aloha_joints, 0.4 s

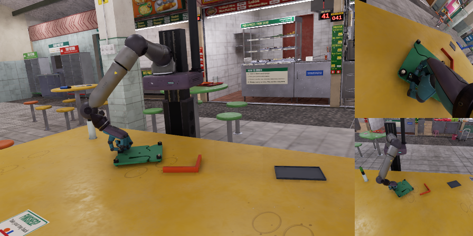R joints -9 82 -35 73 -112 -79 12, 507 -20 14, 0 0 -100, -46 89 0, 10, tips 17 28 106, 18 63 108, 7 43 70, -10 41 62, -22 39 56. Torso joints 772. Base. Camera 1481 742 421, -88 -42 -22, -41 91 -8
[-0.159, 1.425, -0.618, 1.277, -1.962, -1.378, 0.213, 0.10, 0.017, 0.028, 0.106, 0.018, 0.063, 0.108, 0.007, 0.043, 0.070, -0.010, 0.041, 0.062, -0.022, 0.039, 0.056, 0.772, 0.000, 0.000, 0.000]

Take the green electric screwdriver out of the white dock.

[-0.159, 1.425, -0.618, 1.278, -1.962, -1.377, 0.213, 0.21, 0.016, 0.023, 0.106, 0.016, 0.072, 0.107, 0.007, 0.043, 0.072, -0.010, 0.041, 0.064, -0.021, 0.039, 0.057, 0.772, 0.000, 0.000, 0.000]
